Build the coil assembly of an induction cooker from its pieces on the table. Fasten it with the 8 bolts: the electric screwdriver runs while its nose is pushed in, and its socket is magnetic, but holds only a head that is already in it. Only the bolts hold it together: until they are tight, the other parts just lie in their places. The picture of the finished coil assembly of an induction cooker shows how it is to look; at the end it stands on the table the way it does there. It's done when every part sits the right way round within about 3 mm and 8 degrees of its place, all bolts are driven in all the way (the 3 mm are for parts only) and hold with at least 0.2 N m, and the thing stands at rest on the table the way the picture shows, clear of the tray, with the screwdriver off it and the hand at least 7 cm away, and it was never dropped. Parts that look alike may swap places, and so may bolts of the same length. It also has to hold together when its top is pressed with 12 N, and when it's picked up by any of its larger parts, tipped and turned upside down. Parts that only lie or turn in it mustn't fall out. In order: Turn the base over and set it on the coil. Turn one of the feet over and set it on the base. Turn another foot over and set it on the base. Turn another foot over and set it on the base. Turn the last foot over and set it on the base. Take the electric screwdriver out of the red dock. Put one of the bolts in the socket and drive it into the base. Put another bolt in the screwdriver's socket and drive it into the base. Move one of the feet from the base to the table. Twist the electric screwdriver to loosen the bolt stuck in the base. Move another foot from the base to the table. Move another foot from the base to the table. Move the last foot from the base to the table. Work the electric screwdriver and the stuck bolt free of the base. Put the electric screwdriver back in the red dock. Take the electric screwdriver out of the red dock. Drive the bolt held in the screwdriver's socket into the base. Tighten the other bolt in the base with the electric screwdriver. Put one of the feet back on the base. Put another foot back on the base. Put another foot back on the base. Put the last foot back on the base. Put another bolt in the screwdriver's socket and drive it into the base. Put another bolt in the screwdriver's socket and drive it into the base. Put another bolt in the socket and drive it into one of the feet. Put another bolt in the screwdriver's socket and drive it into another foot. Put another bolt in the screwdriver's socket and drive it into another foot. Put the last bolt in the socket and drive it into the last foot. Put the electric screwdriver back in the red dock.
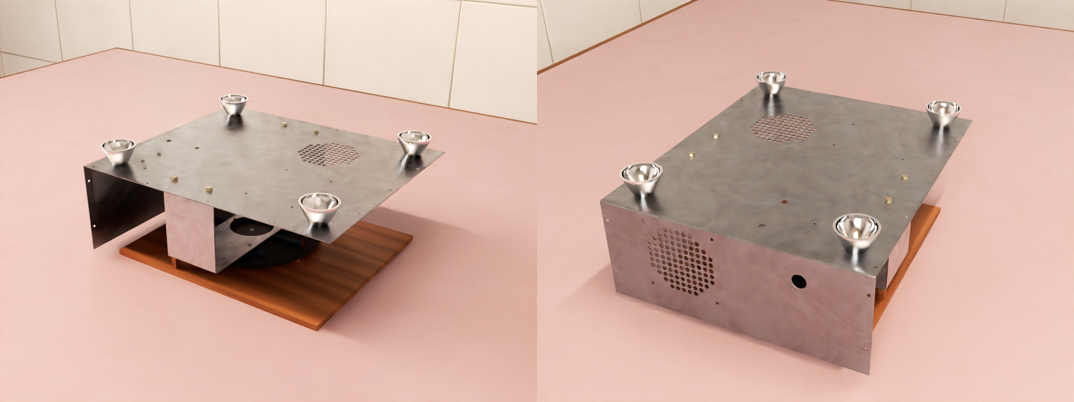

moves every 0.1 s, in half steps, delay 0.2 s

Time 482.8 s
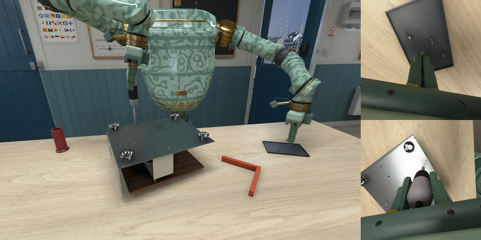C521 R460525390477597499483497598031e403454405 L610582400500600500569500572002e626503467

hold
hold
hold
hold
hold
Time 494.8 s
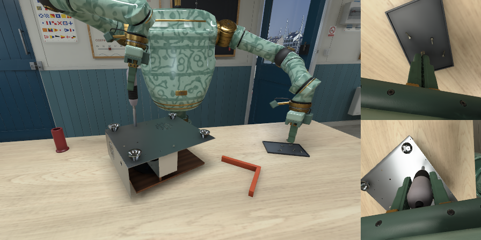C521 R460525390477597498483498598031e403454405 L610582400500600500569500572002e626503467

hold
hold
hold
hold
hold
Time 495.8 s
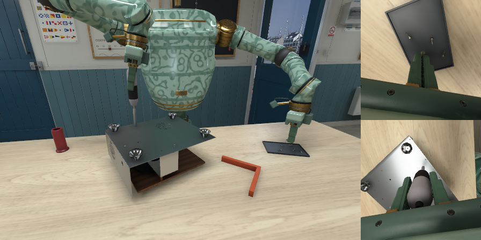C521 R460525390478597499483497598031e403454405 L610582400500600500569500572002e626503467

hold
hold
hold
hold
hold
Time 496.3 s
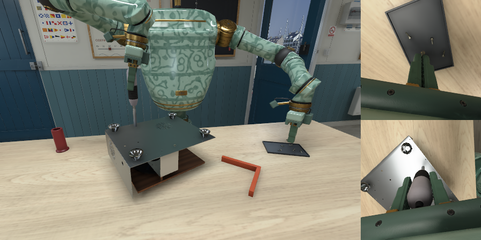C521 R460525390477597499483497598031e403454405 L610582400500600500569500572002e626503467

hold
hold
hold
hold
hold
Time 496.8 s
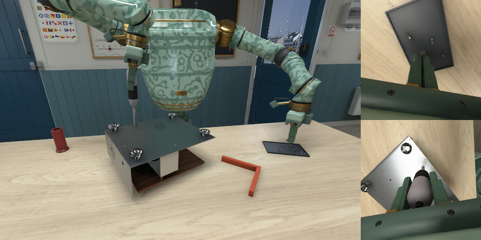C521 R460525390477597498483498598031e403454405 L610582400500600500569500572002e626503467

hold
hold
hold
hold
hold
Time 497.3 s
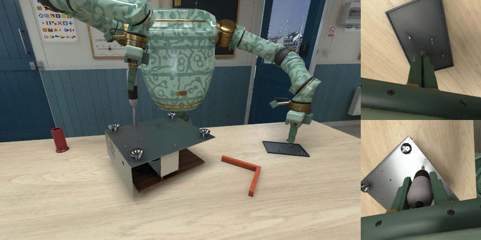C521 R460525390477597499483497598031e403454405 L610582400500600500569500572002e626503467

hold
hold
hold
hold
hold
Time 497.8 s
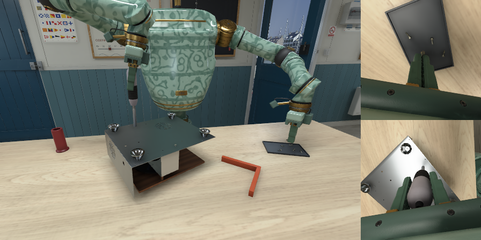C521 R460525390477597498483498598031e403454405 L610582400500600500569500572002e626503467

hold
hold
hold
hold
hold
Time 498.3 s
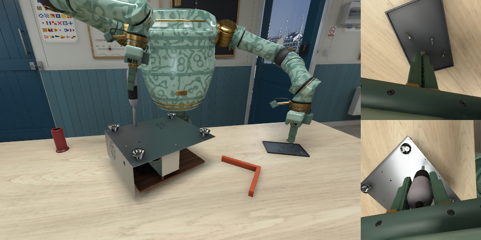C521 R460525390477597498483498598031e403454405 L610582400500600500569500572002e626503467

hold
hold
hold
hold
hold
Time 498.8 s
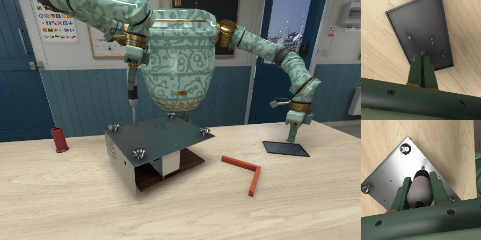C521 R460525390477597498483498598031e403454405 L610582400500600500569500572002e626503467

hold
hold
hold
hold
hold
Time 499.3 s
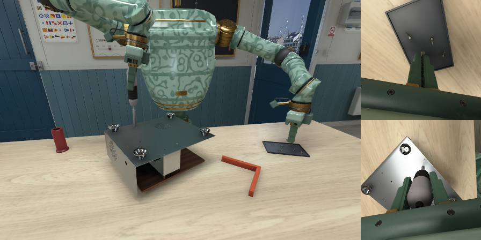C521 R460525390477597498483498598031e403454405 L610582400500600500569500572002e626503467

R503492501
R503494501
R501494502
R499494503495500491500
R499494503
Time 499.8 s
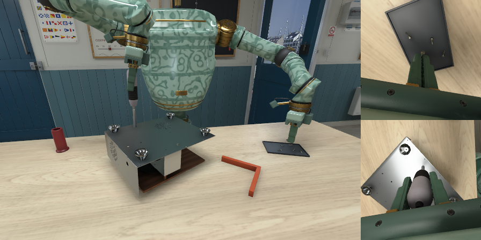C521 R460526390477597498483498598031e403454405 L610582400500600500569500572002e626503467

R500494500
R500496500
R503496501
R504496502
R504496502
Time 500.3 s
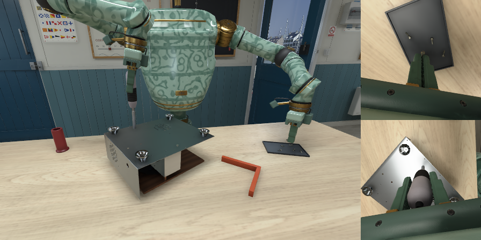C521 R459528390478598498483498598031e402456405 L610582400500600500569500572002e626503467

R501496502
R499496503
R499496503
R499496503497500495500
R499496503
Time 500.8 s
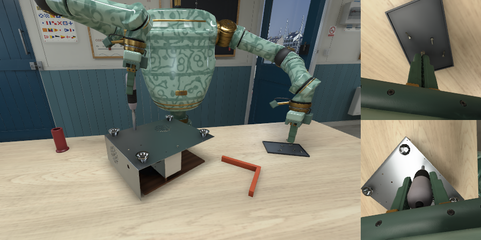C521 R458529391480598498483499598031e401457405 L610582400500600500569500572002e626503467

R499496503
R501496502
R502496503
R502496503
R501496502
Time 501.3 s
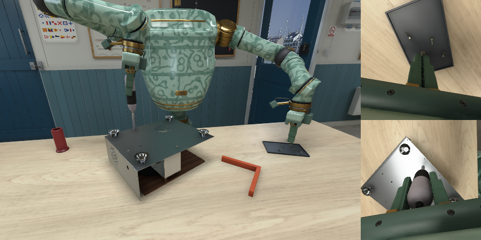C521 R458530391481598498483499599031e400457406 L610581400500600500569500572002e626503467

R501496502
R501496502
R501496502
R501496502
hold
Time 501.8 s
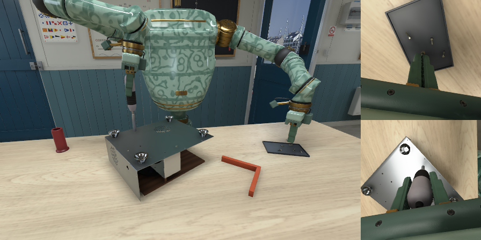C521 R457531392481598497483499598031e399458406 L610581400500600500569500572002e626503467

hold
hold
hold
hold
hold
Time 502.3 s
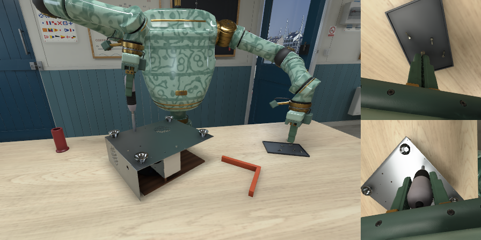C521 R457531392481598497483500598031e399458406 L610581400500600500569500572002e626503467

hold
hold
hold
hold
hold
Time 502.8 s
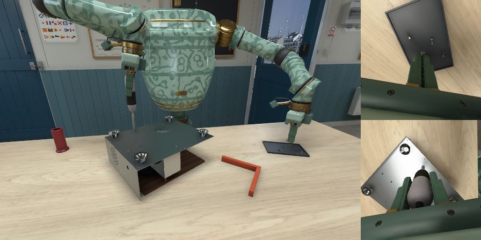C521 R457531392481598497483500598031e399458406 L610581400500600500569500572002e626503467

hold
hold
hold
hold
hold
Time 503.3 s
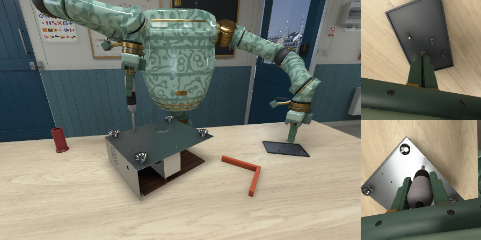C521 R457531392481598497483500598031e399458406 L610581400500600500569500572002e626503467

hold
hold
hold
hold
hold
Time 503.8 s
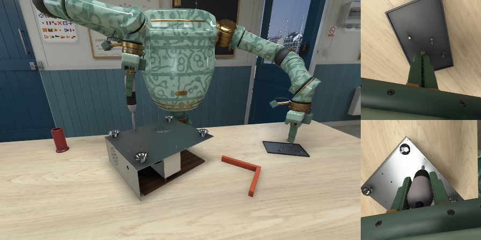C521 R457531392481598497483500598031e399458406 L610581400500600500569500572002e626503467

hold
hold
hold
hold
hold
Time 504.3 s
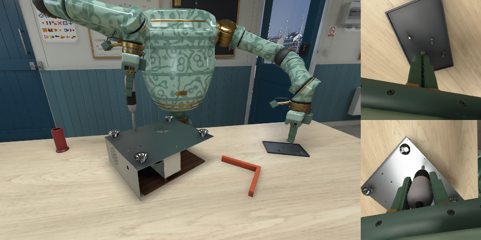C521 R457531392481598497483500598031e399458406 L610581400500600500569500572002e626503467

hold
hold
hold
hold
hold
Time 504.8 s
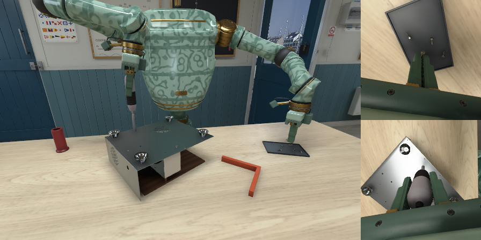C521 R457531392481598497483500598031e399458406 L610581400500600500569500572002e626503467

hold
hold
hold
hold
hold
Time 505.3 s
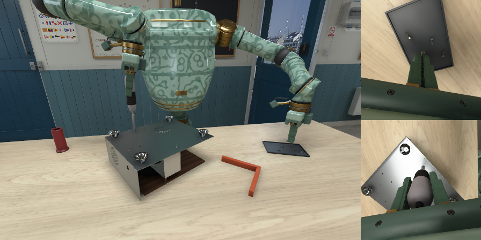C521 R457531392481598497483500598031e399458406 L610581400500600500569500572002e626503467

hold
hold
hold
hold
hold
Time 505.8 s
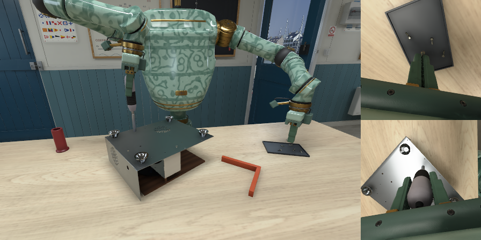C521 R457531392481598497483500598031e399458406 L610581400500600500569500572002e626503467

hold
hold
hold
hold
hold
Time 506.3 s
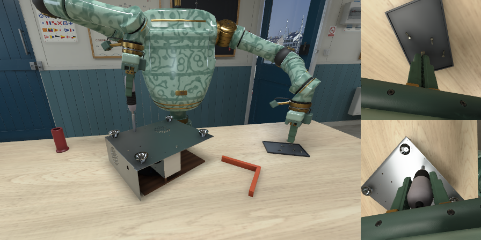C521 R457531392481598497483500598031e399458406 L610581400500600500569500572002e626503467

hold
hold
hold
hold
hold
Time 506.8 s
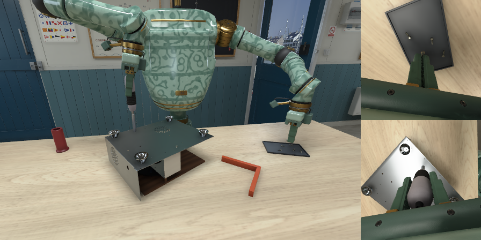C521 R457531392481598497483500598031e399458406 L610581400500600500569500572002e626503467

hold
hold
hold
hold
hold
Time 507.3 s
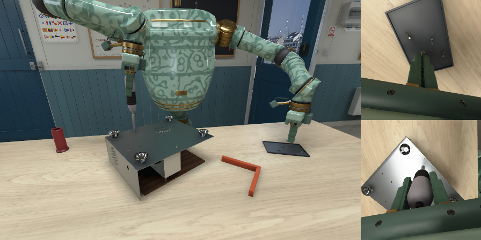C521 R457531392481598497483500598031e399458406 L610581400500600500569500572002e626503467

hold
hold
hold
hold
hold
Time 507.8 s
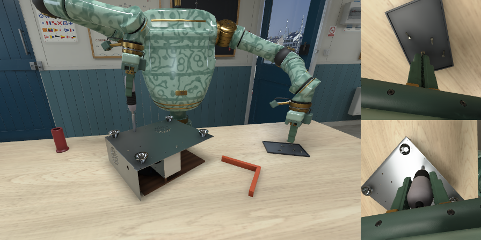C521 R457531392481598497483500598031e399458406 L610581400500600500569500572002e626503467

hold
hold
hold
hold
hold
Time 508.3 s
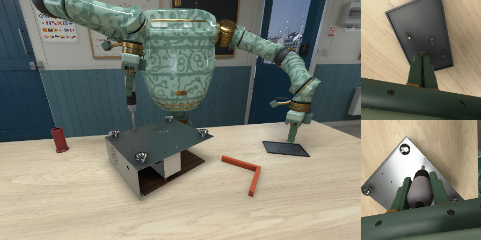C521 R457531392481598497483500598031e399458406 L610581400500600500569500572002e626503467

hold
hold
hold
hold
hold
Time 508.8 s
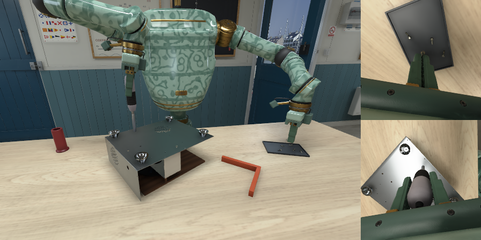C521 R457531392481598497483500598031e399458406 L610581400500600500569500572002e626503467

hold
hold
hold
hold
hold
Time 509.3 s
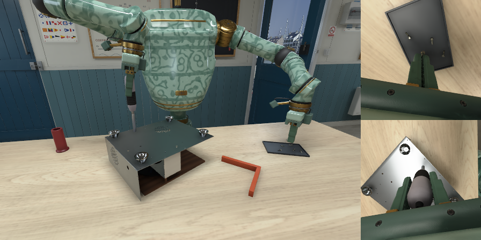C521 R457531392481598497483500598031e399458406 L610581400500600500569500572002e626503467

hold
hold
hold
hold
hold
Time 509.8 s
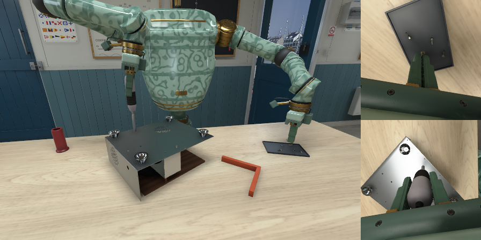C521 R457531392481598497483500598031e399458406 L610581400500600500569500572002e626503467

hold
hold
hold
hold
hold
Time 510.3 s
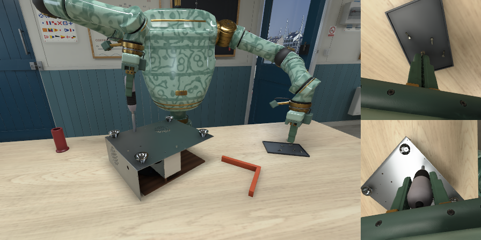C521 R457531392481598497483500598031e399458406 L610581400500600500569500572002e626503467

hold
hold
hold
hold
hold
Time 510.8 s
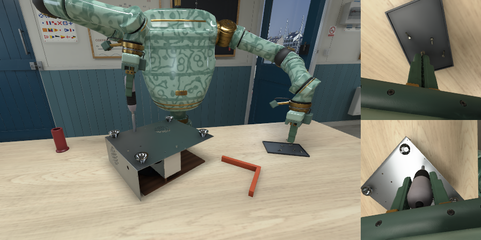C521 R457531392481598497483500598031e399458406 L610581400500600500569500572002e626503467

hold
hold
hold
hold
hold
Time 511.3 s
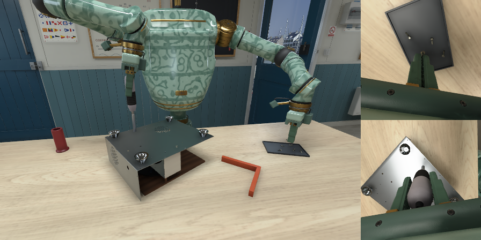C521 R457531392481598497483500598031e399458406 L610581400500600500569500572002e626503467

hold
hold
hold
hold
hold
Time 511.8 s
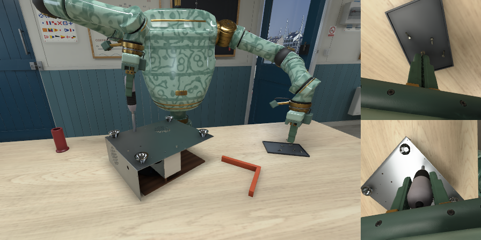C521 R457531392481598497483500598031e399458406 L610581400500600500569500572002e626503467

hold
hold
hold
hold
hold
